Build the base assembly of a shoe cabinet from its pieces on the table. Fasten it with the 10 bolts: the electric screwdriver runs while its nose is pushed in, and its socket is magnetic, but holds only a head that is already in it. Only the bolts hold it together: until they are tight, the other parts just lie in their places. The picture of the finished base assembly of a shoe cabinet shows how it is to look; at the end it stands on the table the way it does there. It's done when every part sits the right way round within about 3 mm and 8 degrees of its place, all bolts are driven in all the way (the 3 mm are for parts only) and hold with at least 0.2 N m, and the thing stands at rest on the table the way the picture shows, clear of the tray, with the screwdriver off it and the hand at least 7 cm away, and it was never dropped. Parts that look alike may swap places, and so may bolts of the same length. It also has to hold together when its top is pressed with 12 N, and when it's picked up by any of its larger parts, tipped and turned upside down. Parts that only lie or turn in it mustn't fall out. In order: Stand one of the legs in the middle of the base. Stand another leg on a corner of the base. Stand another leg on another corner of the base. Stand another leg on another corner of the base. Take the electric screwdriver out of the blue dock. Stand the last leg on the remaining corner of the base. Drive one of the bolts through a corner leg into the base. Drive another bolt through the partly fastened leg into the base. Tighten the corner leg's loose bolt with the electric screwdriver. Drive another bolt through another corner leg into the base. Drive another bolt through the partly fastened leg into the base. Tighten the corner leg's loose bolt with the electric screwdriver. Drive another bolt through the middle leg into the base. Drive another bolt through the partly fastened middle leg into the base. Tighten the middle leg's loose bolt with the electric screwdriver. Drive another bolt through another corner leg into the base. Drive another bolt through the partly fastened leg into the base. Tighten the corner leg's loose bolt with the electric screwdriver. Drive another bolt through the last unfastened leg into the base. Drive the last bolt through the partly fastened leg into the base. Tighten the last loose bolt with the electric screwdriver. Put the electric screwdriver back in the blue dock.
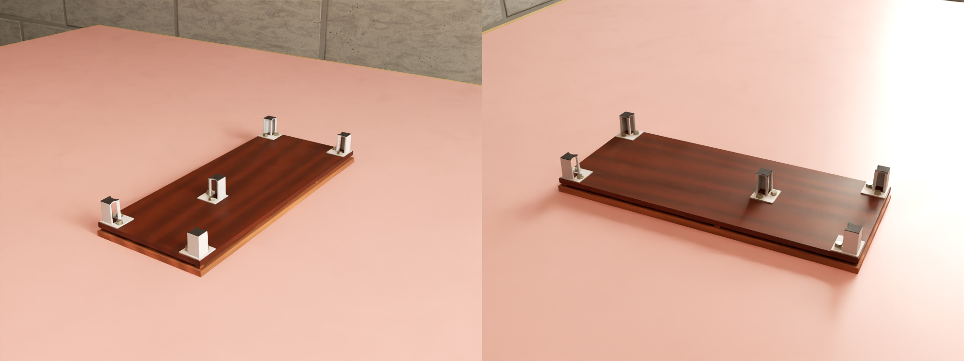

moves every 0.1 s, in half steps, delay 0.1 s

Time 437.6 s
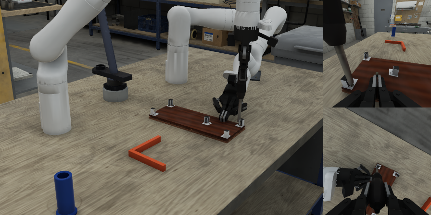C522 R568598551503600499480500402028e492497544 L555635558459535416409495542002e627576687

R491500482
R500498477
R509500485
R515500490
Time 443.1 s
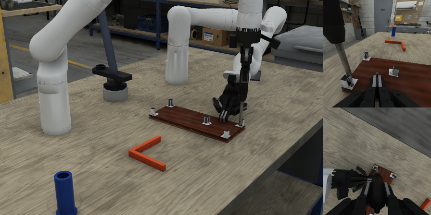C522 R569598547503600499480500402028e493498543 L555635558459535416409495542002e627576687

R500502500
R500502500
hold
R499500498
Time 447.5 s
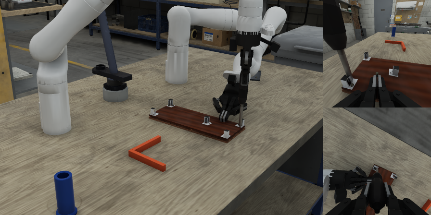C522 R570600547503600499480500402028e493498543 L555635558459535415409495542002e627577687

Re501500507
hold
hold
hold
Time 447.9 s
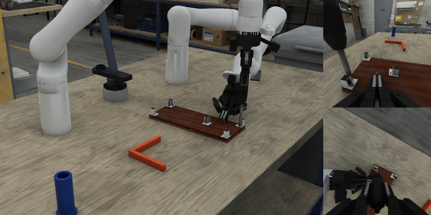C522 R570600547503600499480500402028e493498543 L555635558459535415409495542002e627577687

hold
hold
R500508500
R500504500
R499496498
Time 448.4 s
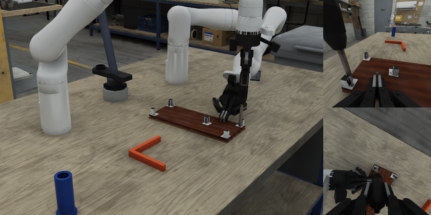C522 R570600547503600499480500402028e493498543 L555635558459535415409495542002e627577687

R499486498
R496468498 L500500500
R492444499 L500496500
R484424503 L500482500500500500500
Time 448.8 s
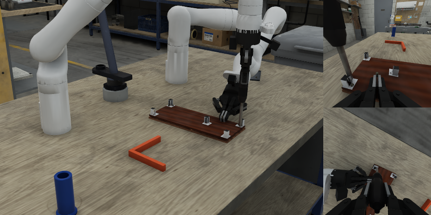C522 R569596547503600499479500402028e491496543 L555635558459535416409495542002e627576687

R474418509 L497464500497500500500
R464418516 L493452501493500501500
R456426522 L487446500490502503500
R450452527 L487454500490500503500
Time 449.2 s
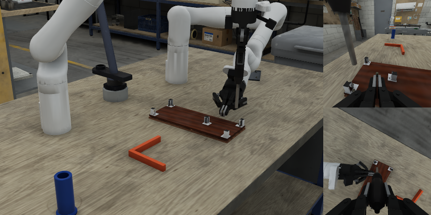C522 R563579549504600499479500402028e482489545 L554627558459532415409496542002e627572688

R449478526 L490468500493500503500
R460496520 L492482499
R476504512 L497492500497500503500
hold
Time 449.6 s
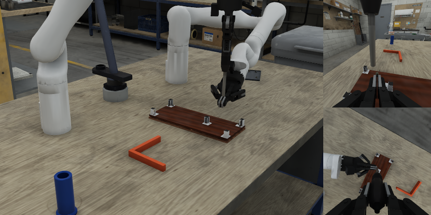C522 R554575554504600499479500402028e475483546 L552621558458527413409497542002e627573690

hold
R500498500
R500500500
hold
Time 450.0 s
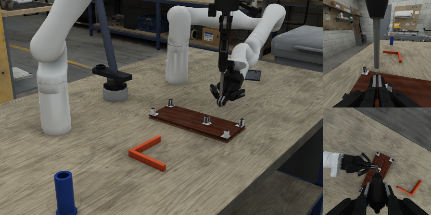C522 R553576554503600499480500402028e475483546 L552621558458527413409496542002e627574690

Le501488494
hold
hold
hold
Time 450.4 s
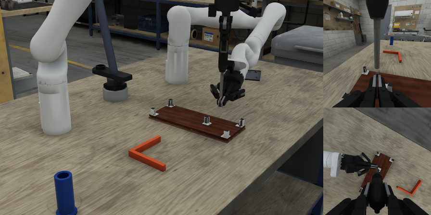C522 R553576554503600499480500402028e475483546 L552621558458527413409496542002e627573689

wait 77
R500502500
R500510500
R500514500
R500514500
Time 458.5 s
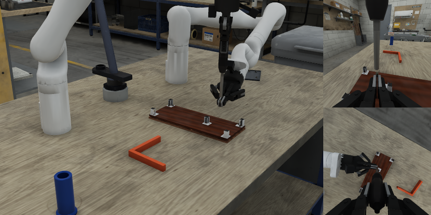C522 R553577554503600499480500402028e475484546 L552621558458527413409496542002e627573689

R500508500
R500506500
R499504498
hold
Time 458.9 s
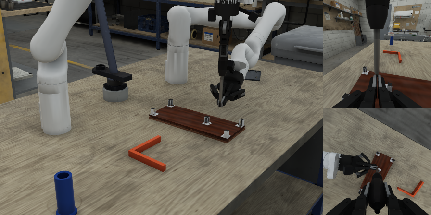C522 R553579554504600499480500402028e475484546 L552621558458527413409496542002e627573689

hold
R502500499
R501500502
R501500504
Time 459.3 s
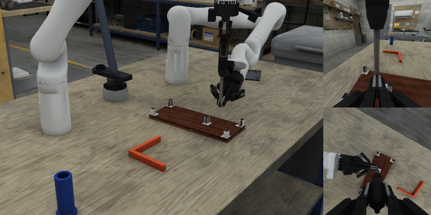C522 R553579554503600499480500402028e476484546 L552621558458527413409496542002e627572689

R498500504
R496500501
hold
R499500496
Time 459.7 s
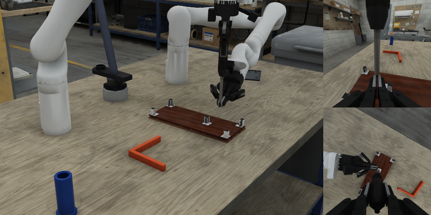C522 R553579554504600499480500402028e475483546 L552621558458527413409496542002e627573689

R502500496
R506500498
hold
R500502503
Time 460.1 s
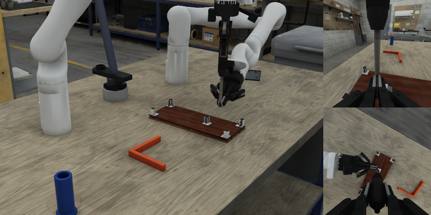C522 R553580554503600500480500402028e476484546 L553621558459527413409496542002e627572689

hold
R498500501
hold
hold
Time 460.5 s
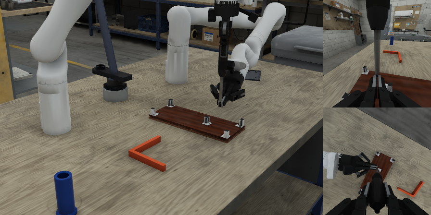C522 R553580554503600499480500402028e476484546 L552621558458527413409496542002e627572689

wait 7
R500500500
R500498500500496500500
R500498500500482500500
R501498502500470500500
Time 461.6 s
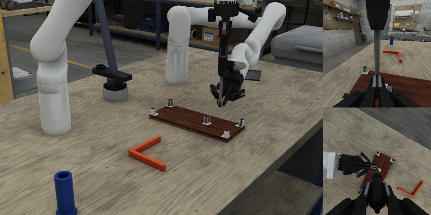C522 R553579554503600499482500402028e476484546 L552621558458527413409496542002e627572689

R500500500500464500500
R500500500500464500500
R500500500500464500500
R500500500500466500500
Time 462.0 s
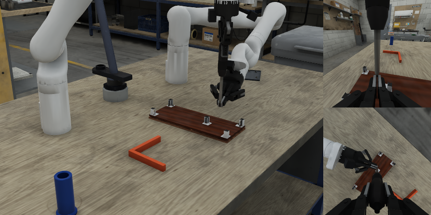C522 R553579554503600500508500400028e476484544 L552621558458527413409496542002e627573689

R500502500500474500500
hold
R500502500
hold
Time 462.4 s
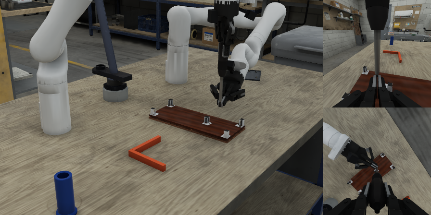C522 R553580554503600500523500403028e476484543 L552621558458527413409496542002e627572689

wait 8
R500500500
R500498500
R500498500500490500500
R500498500500476500500
R500500500500466500500
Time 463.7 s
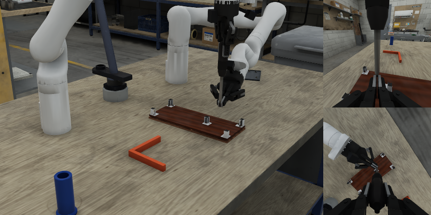C522 R553579554503600500528499404028e476484543 L552621558458527413409496542002e627572689

R500500500500464500500
R500500500500464500500
R500500500501464502500
R500500500501464502500
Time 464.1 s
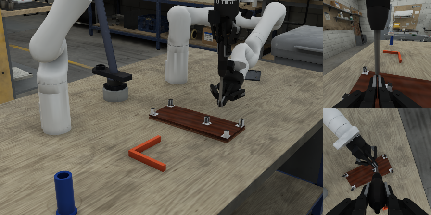C522 R553579554503600501552499415028e476485541 L552621558458527413409496542002e627572689

R500498500500466500500
R500496500500466500500
R500498500500476500500
R500500500
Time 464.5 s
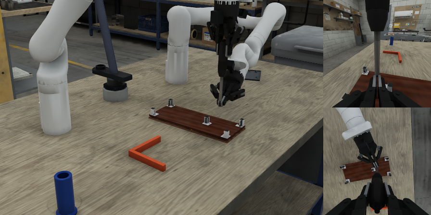C522 R554580554503600502572500431028e477485539 L552621558458527413409496542001e627573689

R500500500
R500500500500500500500
hold
hold
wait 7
